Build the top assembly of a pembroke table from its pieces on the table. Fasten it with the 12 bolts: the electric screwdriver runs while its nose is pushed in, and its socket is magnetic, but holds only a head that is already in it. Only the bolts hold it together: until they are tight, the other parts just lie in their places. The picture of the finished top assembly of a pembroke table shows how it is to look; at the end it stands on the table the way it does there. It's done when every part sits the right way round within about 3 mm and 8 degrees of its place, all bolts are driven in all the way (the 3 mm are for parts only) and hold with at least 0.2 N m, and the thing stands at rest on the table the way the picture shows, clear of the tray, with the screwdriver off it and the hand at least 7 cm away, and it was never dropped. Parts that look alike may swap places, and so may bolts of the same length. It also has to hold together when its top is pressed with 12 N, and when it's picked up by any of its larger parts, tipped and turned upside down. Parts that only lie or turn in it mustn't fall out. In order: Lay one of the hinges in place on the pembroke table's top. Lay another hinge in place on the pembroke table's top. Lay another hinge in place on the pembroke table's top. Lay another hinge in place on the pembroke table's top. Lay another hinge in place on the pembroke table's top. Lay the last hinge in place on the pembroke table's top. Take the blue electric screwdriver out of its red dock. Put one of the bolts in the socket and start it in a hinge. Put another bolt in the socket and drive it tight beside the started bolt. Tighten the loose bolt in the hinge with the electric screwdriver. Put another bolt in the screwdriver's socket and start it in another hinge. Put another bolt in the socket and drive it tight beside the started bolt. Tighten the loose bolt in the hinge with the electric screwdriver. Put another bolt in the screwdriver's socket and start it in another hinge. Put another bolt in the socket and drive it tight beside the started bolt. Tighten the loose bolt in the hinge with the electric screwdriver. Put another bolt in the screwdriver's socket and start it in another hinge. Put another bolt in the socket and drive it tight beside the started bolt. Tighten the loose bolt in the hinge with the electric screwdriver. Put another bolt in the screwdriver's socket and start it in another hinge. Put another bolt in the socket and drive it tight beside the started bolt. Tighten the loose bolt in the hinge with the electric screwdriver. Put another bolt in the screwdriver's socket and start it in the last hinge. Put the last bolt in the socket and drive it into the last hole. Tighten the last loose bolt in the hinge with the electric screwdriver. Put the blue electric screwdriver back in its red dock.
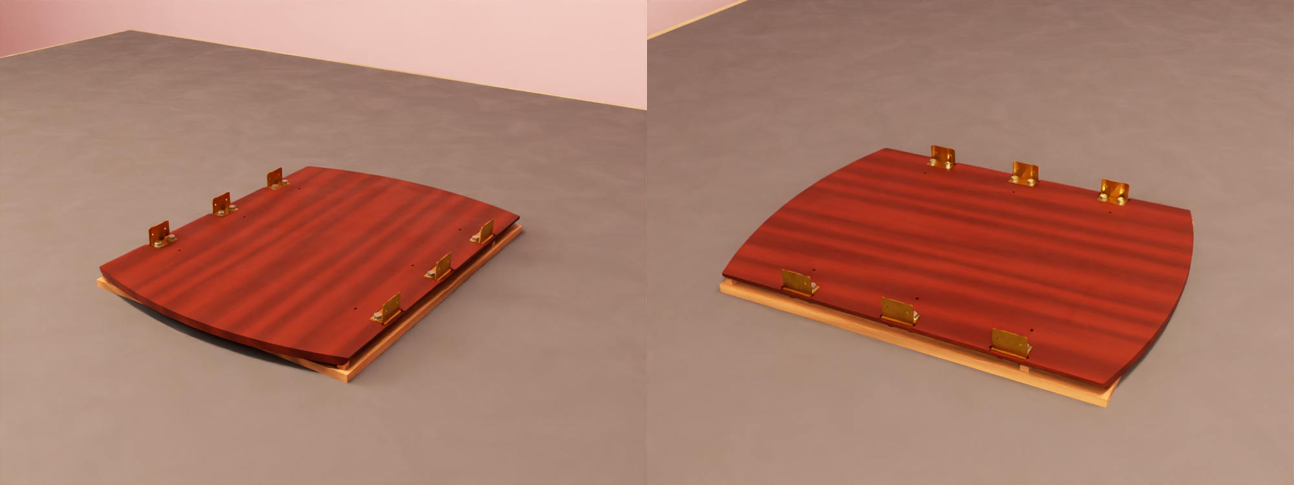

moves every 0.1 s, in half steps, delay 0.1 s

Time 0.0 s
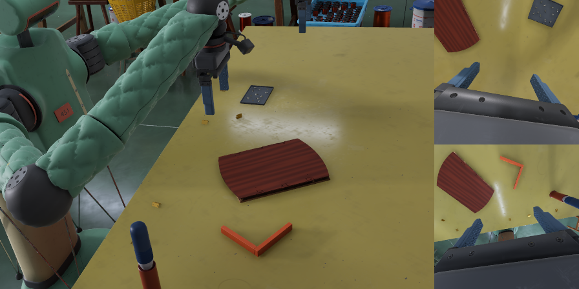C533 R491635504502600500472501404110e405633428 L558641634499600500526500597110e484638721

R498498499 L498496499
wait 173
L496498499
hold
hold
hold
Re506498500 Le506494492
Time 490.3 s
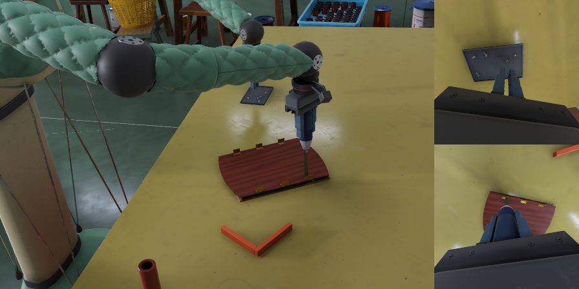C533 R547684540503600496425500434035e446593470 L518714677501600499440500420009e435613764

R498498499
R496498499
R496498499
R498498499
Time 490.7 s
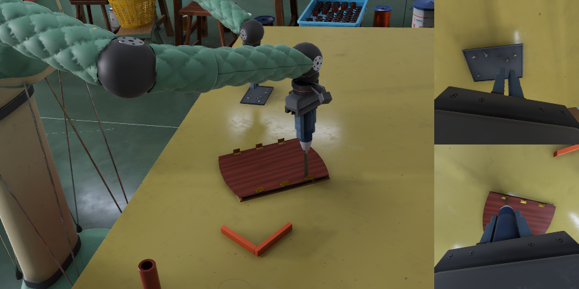C533 R547685540503600496425500434035e446593471 L518714677501600499440500420009e435613764

R498494499
hold
hold
hold
hold
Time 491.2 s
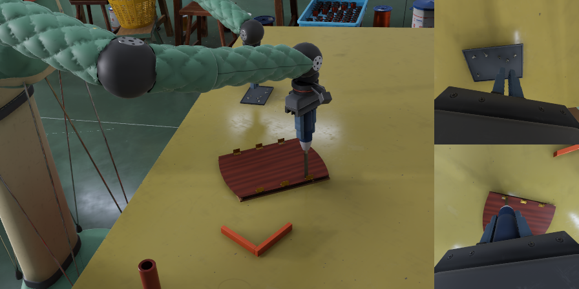C533 R547685540503600496425499434035e446593471 L518714677501600499440500420009e435613764

hold
hold
hold
hold
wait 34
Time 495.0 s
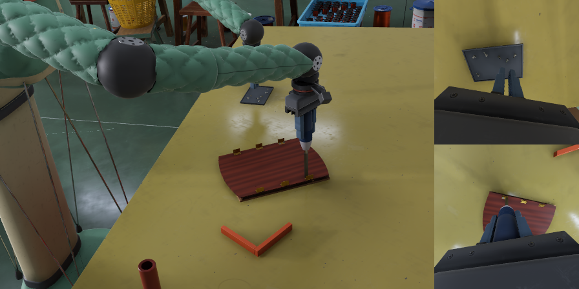C533 R547685540503600496425500434035e446593471 L518714677501600499440500420009e435613764

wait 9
R498496499
R498498499
R498500499
R498504499
R498506499
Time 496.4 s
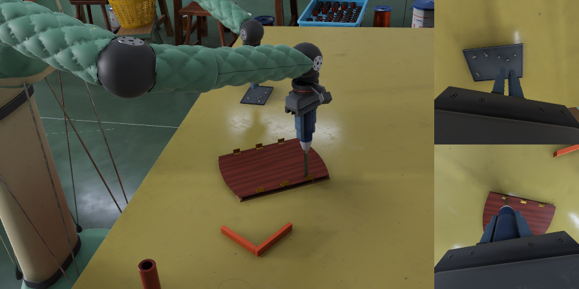C533 R547685540503600496425499434035e446593471 L518714677501600499440500420009e435613764

R498508499
R498508499
hold
R498506499
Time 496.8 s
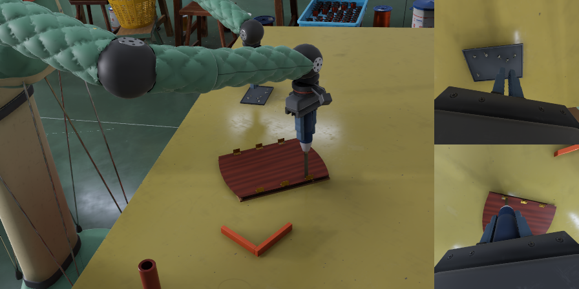C533 R547686540503600496425499434035e446594471 L518714677501600499440500420009e435613764

R496508499
hold
hold
R498508499
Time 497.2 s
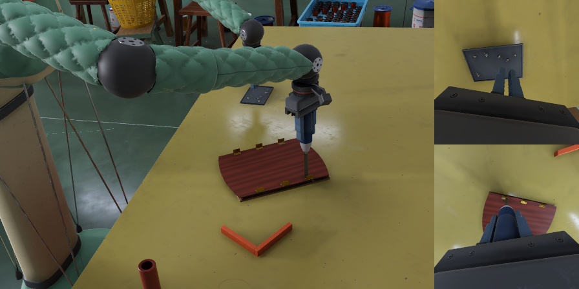C533 R547686540503600495425499434035e446594471 L518714677501600499440500420009e435613764

R498508499
hold
hold
hold
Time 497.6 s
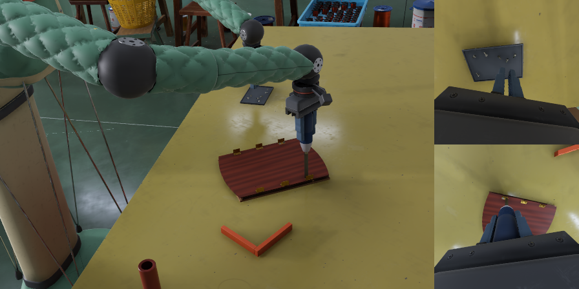C533 R547686540503600495425499434035e447594472 L518714677501600499440500420009e435613764

hold
hold
hold
hold
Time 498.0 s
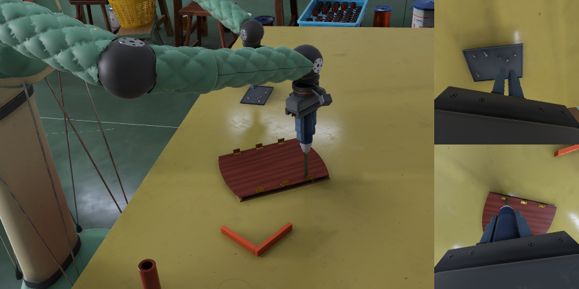C533 R547687540503600495425499434035e447594472 L518714677501600499440500420009e435613764

hold
hold
R496506499
hold
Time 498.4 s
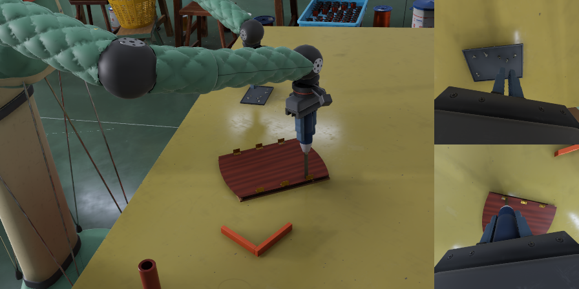C533 R547687540503600495425499434035e447594472 L518714677501600499440500420009e435613764

hold
hold
hold
hold
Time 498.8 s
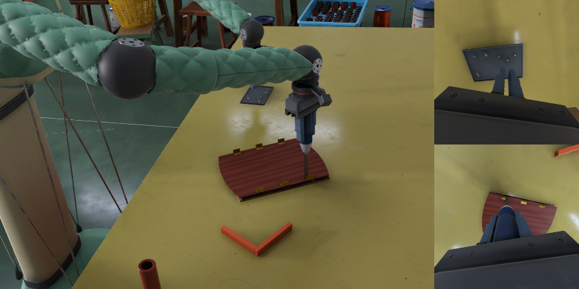C533 R547687540503600495425499434036e446594471 L518714677501600499440500420009e435613764

hold
hold
hold
hold
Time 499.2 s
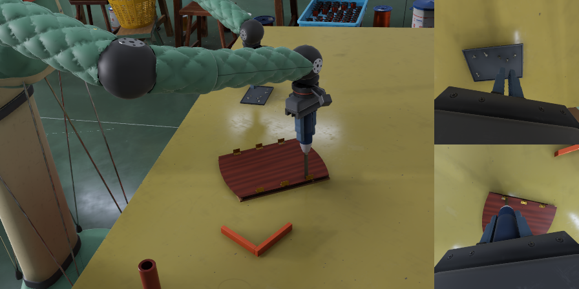C533 R547687540503600495425499434036e446594471 L518714677501600499440500420009e435613764

hold
hold
hold
hold
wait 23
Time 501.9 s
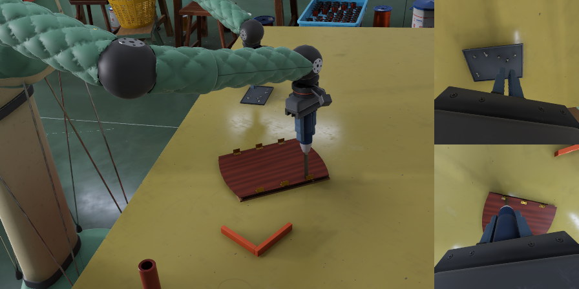C533 R547687540503600495425499434036e446594471 L518714677501600499440500420009e435613764

hold
hold
hold
hold
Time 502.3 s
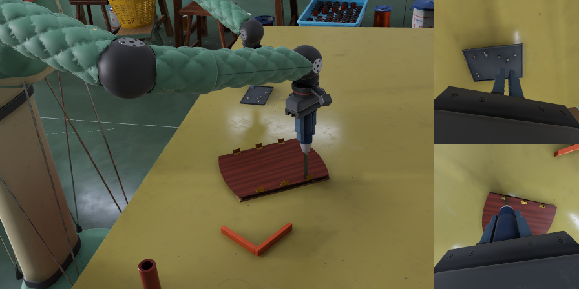C533 R547687540503600495425499434036e446594471 L518714677501600499440500420009e435613764

hold
hold
hold
hold
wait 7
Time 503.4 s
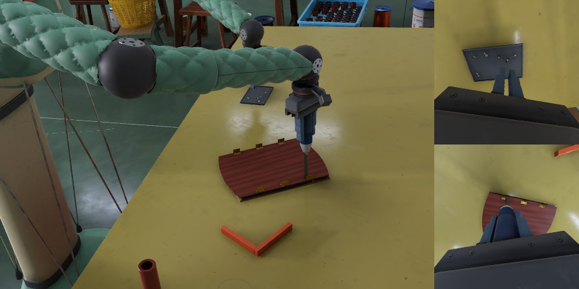C533 R547687540503600495425499434036e446594471 L518714677501600499440500420009e435613764

hold
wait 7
R498504499
R496500501
R495494504498500499500
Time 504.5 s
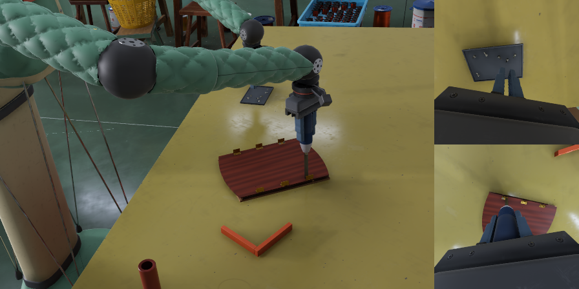C533 R547687540503600495425499434036e446594471 L518714677501600499440500420009e435613764

R493494512490500494500
R490498524481500493500
R490502530477500492500
R490504530477500492500
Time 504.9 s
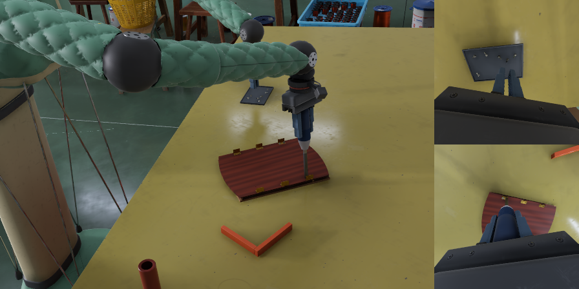C533 R546686544506599485425495434036e449592474 L518714677501600499440500420009e435613764

R489504528479500493500
R490506525479500493500
R490506524482500495500
R491504519486500494500
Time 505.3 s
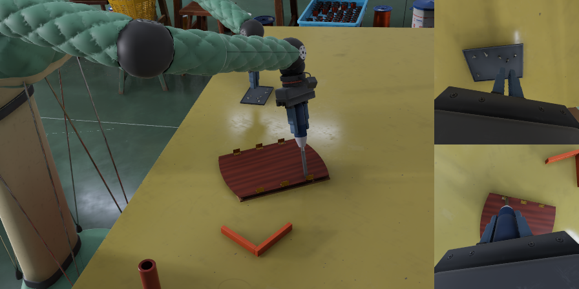C533 R544687550511594467424487436036e454589483 L518714677501600499440500420009e435613764

R491500513491500496500
R495494505
R497486497507500502500 L498502499
R499480490516500504500 L498510499
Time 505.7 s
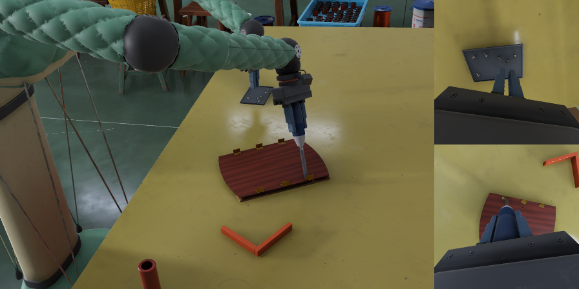C533 R543688553513592462424485437036e456589487 L519714677501600499440500420009e435613764

R507478479520500505500 L496522499
R513480473524500506500 L498532499
R517484470527500507500 L500534500500502500500
R518488468527500509500 L499532498
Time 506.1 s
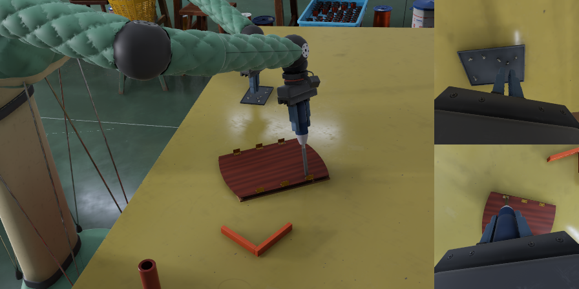C533 R546684548509597477424492435036e453589480 L518720677500600499439500420009e435615763

R518492468527500507500 L498524501
R517494470524500506500 L498516499
R511492478516500504500 L498508499
R503494489 L496504499
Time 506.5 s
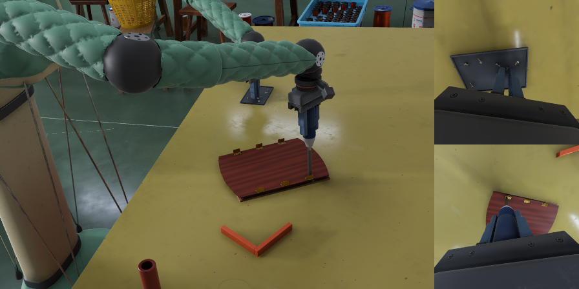C533 R550684542503600495425499434036e448593474 L519725677500600499439499421009e436618761

hold
hold
hold
hold
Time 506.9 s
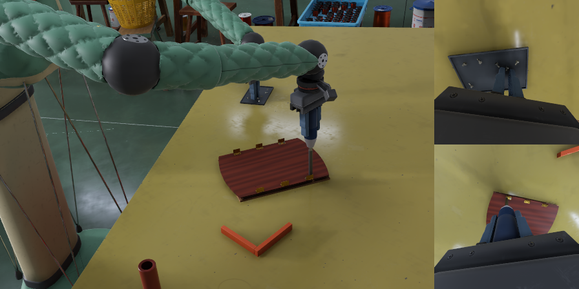C533 R550684542503600496425500434036e448593473 L518725677500600499439499421009e436618761

hold
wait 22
L498496501500500500491
R498496499
R497498497499500498500
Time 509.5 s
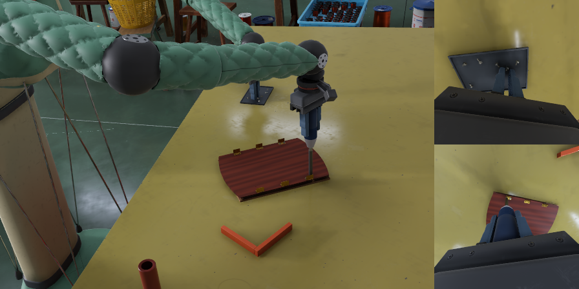C533 R550684542503600496425500434036e448593473 L518725677500600499439499421009e436618761

R497500497
R497502497
R498502499
R498504499
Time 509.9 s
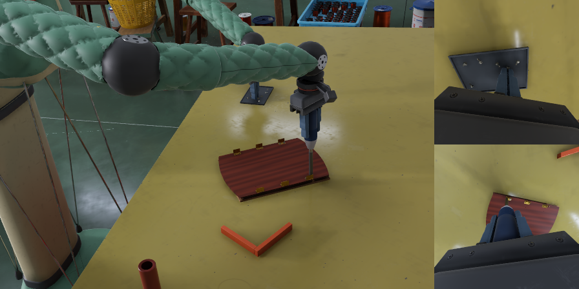C533 R550685541504600496425500434036e448594473 L518725677500600499439499421002e436618761

R498506499
R498506499500500500500
R498508499
R498506499
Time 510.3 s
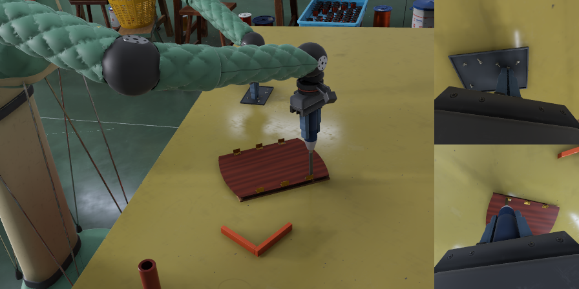C533 R550686541503600495425499434036e448594474 L518725677500600499439499421002e436618761

R498506499
R497506497
hold
R497508497
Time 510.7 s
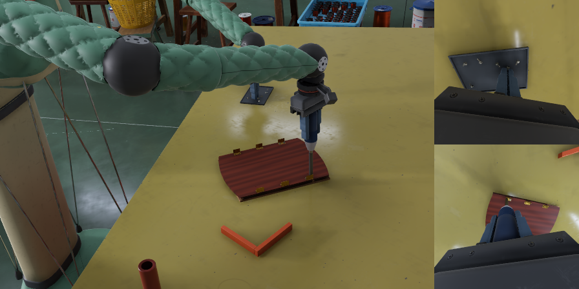C533 R550686541503600495425499434036e448594474 L518725677500600499439499421002e436618761

hold
hold
R497508497
hold
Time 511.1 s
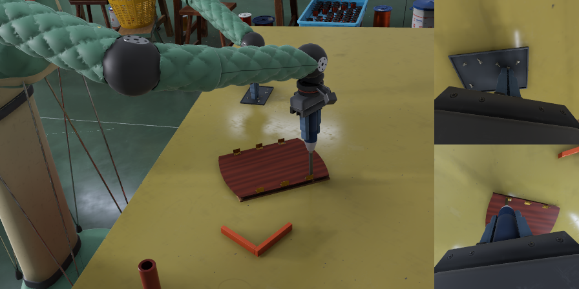C533 R550687541503600495425499434035e448595475 L518725677500600499439499421002e436618761

hold
hold
hold
hold
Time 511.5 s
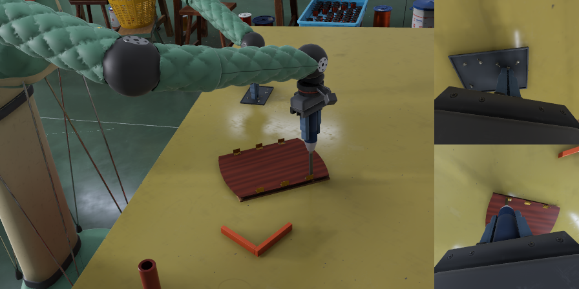C533 R550687541503600495425499434035e448595475 L518725677500600499439499421002e436618761

hold
hold
hold
hold
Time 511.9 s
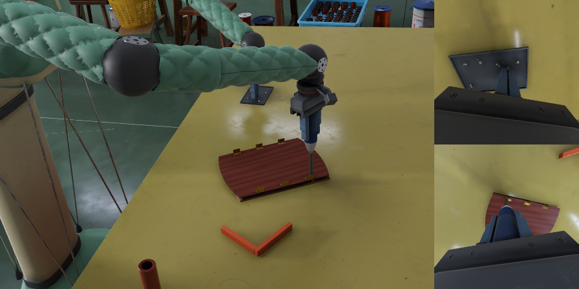C533 R550687541503600495425499434036e448595474 L518725677500600499439499421002e436618761

hold
hold
hold
hold
hold
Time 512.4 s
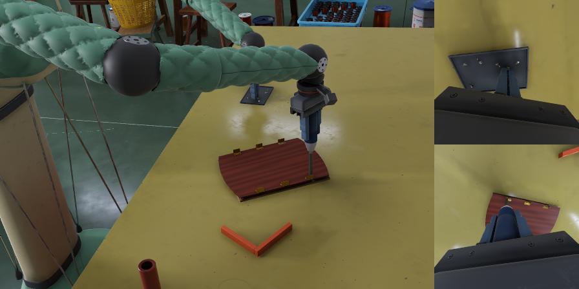C533 R550687541503600495425499434036e448595475 L518725677500600499439499421002e436618761

hold
hold
hold
hold
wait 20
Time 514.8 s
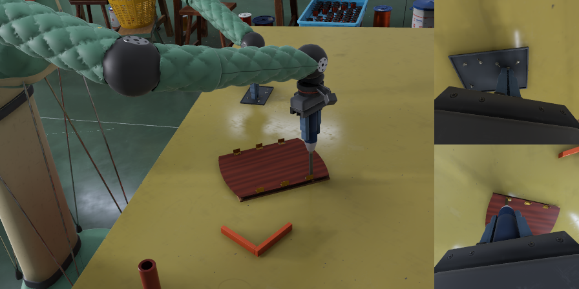C533 R550687541503600495425499434036e448595474 L518725677500600499439499421002e436618761

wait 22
R498504499 L498494499
R496500499498500499500 L498490499
R495496505493500498500 L499482496500496500500
R492496515486500495500 L498474494496484501500
R490500524479500493500 L499470490495470504500
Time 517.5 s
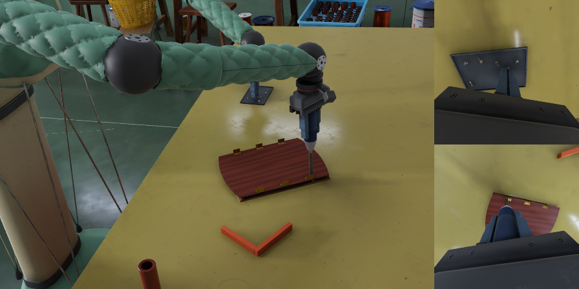C533 R550686543504600491425497434036e449594475 L518723677500600498441499419002e436618761

R489502528477500492500 L498472484492452508500
R489504528477500492500 L497474476489436511500
R489506526477500492500 L498476471485422514500
R488508524479500493500 L498480469484416517500
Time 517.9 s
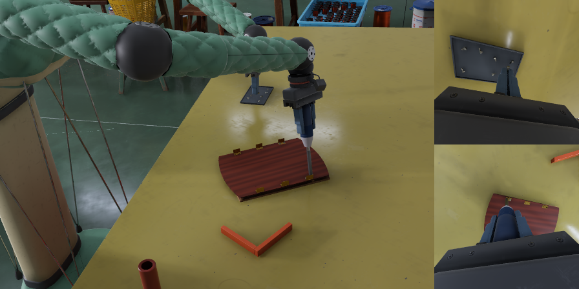C533 R548687549510596474424490436036e453590482 L519718674496599491477490403002e435618762

R489506522482500495500 L499482467486412523500
R492504517486500495500 L499484467489414526500
R494498508493500498500 L499484467489414528500
R495492504 L497484468490416530500
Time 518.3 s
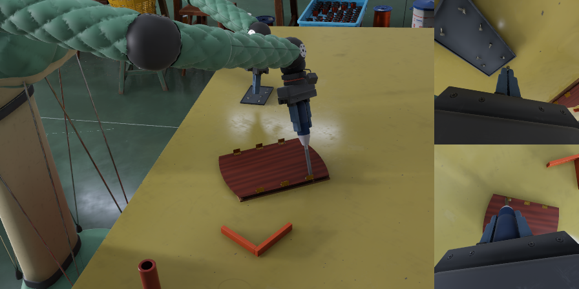C533 R547688553514591461424484437036e457589490 L519715667489596476542482411002e434620761

R495486504 L497484468491418534500e508520483
R493478510 L498484469494418537500
R489468522502496501500 L500484471495420541500
R483460538504492505500 L498488469494422545500
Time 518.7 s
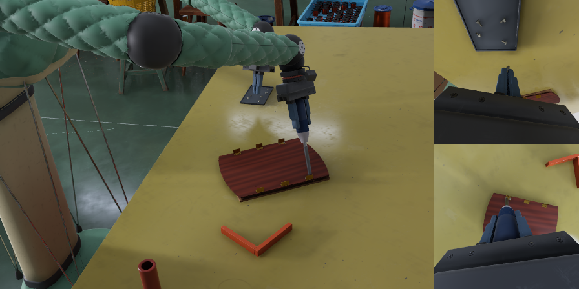C533 R546685555513591462424485437036e457588490 L518713661484591462589496454002e434623760

R478454554506490507500 L498488469494424547500
R473452568508486508500 L498488471497426549500
R467452577511482509500 L498488469500428552500
R465452584513480511500 L499488467501428556500e514524475
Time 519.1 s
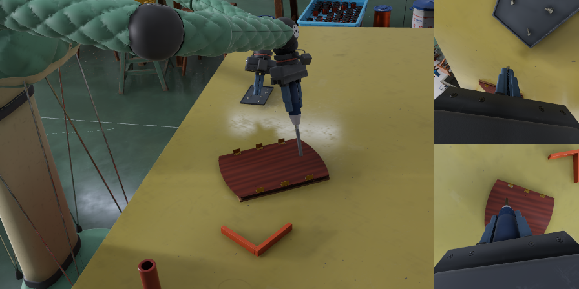C533 R542677568512594468431484429036e458584492 L518711655478583448595530508002e433627758

R464456587513478511500 L500490469500430558500
R462458589515478510500 L500490471501432562500
R462462594515476508500 L498490471503436563500
R462464594515476508500 L500490469504438565500
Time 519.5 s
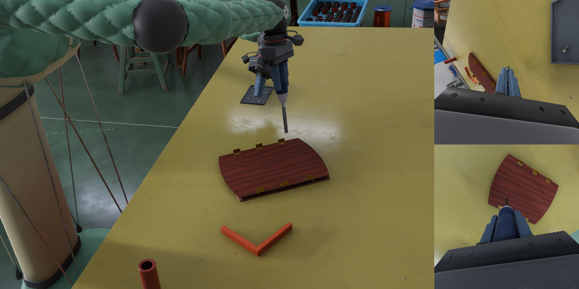C533 R534668587509597479445488418036e460582496 L518709648472572436558565549002e435630755

R460466594515476508500 L500490469504440567500e517522472
R461470592515478508500 L498492471505444569500
R461476592514478506500 L500490471506446573500
R465482584516478506500 L498494469507448577500
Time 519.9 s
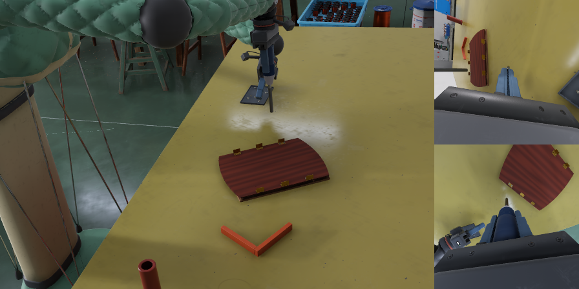C533 R527663607505599491461494408036e462582503 L518707641469559426495577564002e436633752

R471490566514482505500 L498494469507452577500e521522469
R479496545509488502500 L498494471507456577500
R487500527504494501500 L500494471509460578500
R491502513502496501500 L500494471510462580500
